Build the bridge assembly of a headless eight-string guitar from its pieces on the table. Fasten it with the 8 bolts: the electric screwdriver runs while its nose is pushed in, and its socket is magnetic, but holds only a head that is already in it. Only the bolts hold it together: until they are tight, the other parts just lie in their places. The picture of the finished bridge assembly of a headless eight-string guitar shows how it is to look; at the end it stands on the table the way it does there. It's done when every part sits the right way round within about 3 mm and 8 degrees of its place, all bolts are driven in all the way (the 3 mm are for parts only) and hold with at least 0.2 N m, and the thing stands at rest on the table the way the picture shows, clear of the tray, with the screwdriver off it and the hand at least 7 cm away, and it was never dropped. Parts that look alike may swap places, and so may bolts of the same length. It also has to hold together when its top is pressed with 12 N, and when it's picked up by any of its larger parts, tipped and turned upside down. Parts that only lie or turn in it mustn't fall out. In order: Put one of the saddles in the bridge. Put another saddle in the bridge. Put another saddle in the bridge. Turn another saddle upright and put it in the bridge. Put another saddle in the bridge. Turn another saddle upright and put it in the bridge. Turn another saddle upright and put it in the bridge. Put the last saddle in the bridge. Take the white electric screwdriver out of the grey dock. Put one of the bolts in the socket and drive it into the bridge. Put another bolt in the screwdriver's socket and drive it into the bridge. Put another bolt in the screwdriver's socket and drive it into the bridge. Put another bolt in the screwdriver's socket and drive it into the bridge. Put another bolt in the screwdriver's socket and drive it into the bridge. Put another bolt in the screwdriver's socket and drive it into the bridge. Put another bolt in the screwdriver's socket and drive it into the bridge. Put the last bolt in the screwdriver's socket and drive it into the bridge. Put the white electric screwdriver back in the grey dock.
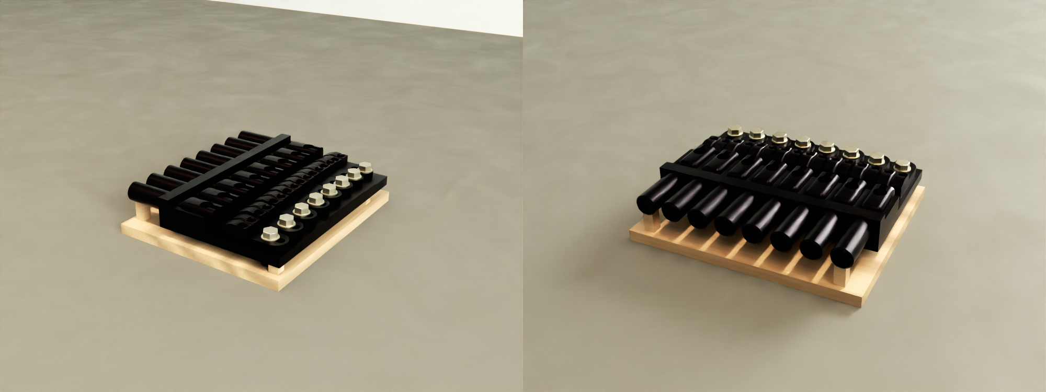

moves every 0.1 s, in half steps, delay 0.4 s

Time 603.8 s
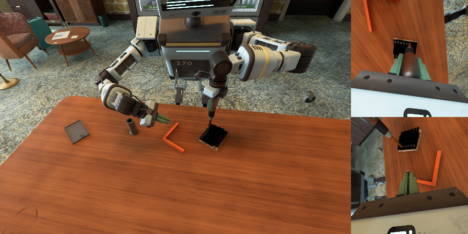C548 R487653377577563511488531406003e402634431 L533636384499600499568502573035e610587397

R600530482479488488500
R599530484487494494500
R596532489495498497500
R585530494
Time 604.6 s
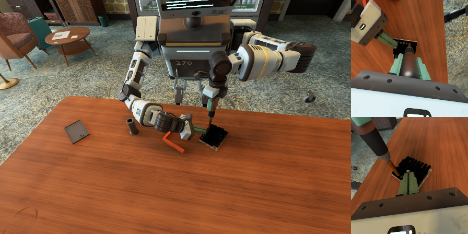C548 R528664371586550513515500401003e430645421 L533636384499600500568501573034e610586397

R505514498
R501508498
hold
hold
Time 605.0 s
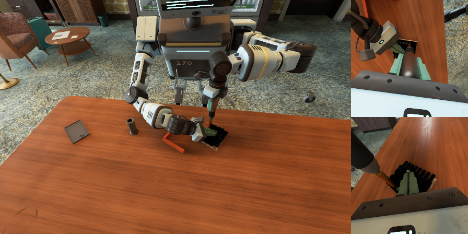C548 R539671372586550513515500401003e438648420 L533636384500600500568500573034e609587397

hold
hold
hold
hold
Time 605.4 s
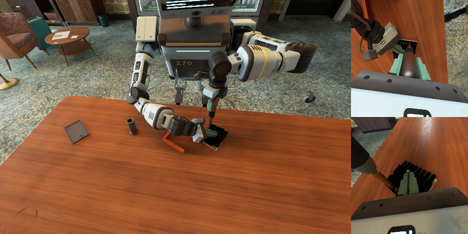C548 R539671372586549513515500401003e439648420 L533636384500600500568500573034e609587397

hold
hold
hold
hold
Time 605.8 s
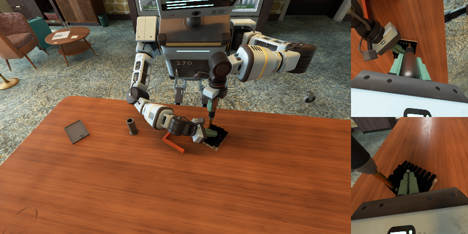C548 R539671372586549513515500401003e439648420 L533637384500600500568500573034e609587397

hold
hold
hold
L501512498
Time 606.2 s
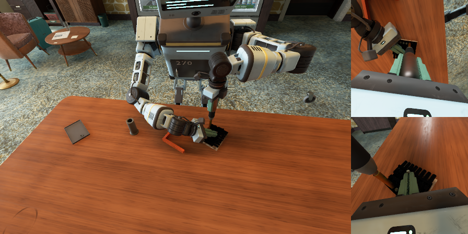C548 R539671372586549513515500401003e439648420 L533637384500600500568500573034e610587397

hold
hold
hold
hold
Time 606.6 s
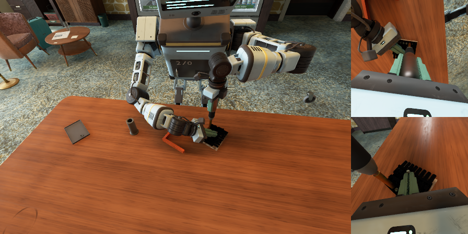C548 R539671372586549513515500401003e439648420 L533637384500600500568500573034e610587397

L500510500
hold
hold
hold
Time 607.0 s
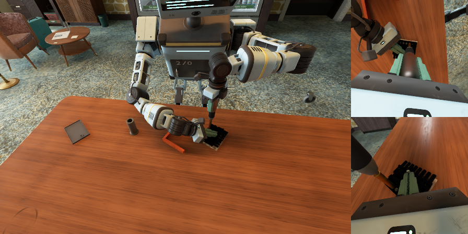C548 R539671372586549513515500401003e439648420 L534637384500600500568500574034e610587397

hold
hold
hold
hold
L500512500
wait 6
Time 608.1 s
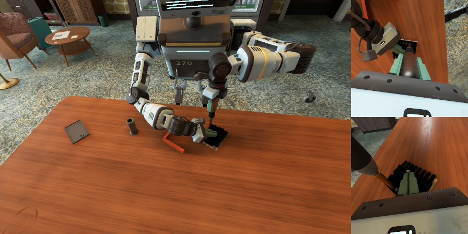C548 R539671372586549513515500401003e439648420 L533637384500600500568500573034e610587397

hold
hold
hold
hold
hold
L501512498
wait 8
